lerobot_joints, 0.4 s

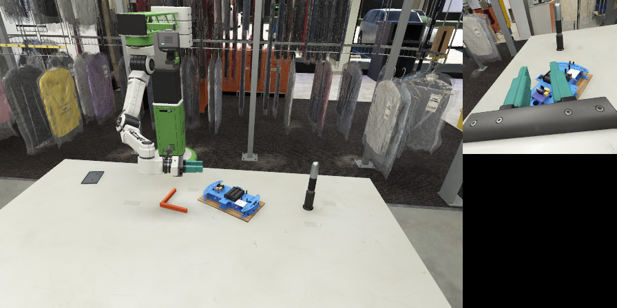R joints 7 43 -51 67 114 -64 100, 840 400 182, -20 98 -9, 98 20 0, 32. Torso joints 475. Base. Camera 1905 609 810, -88 -6 -46, -8 100 2
{"j1.pos": 7.3, "j2.pos": 43.2, "j3.pos": -51.2, "j4.pos": 67.0, "j5.pos": 113.6, "j6.pos": -63.6, "j7.pos": 99.8, "grip.pos": 34, "t1.pos": 474.5, "forward.pos": 0.0, "left.pos": 0.0, "turn_left.pos": 0.0}

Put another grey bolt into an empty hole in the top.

{"j1.pos": 5.8, "j2.pos": 41.8, "j3.pos": -48.8, "j4.pos": 64.9, "j5.pos": 112.3, "j6.pos": -64.5, "j7.pos": 97.8, "grip.pos": 34, "t1.pos": 499.6, "forward.pos": 0.0, "left.pos": 0.0, "turn_left.pos": 0.0}
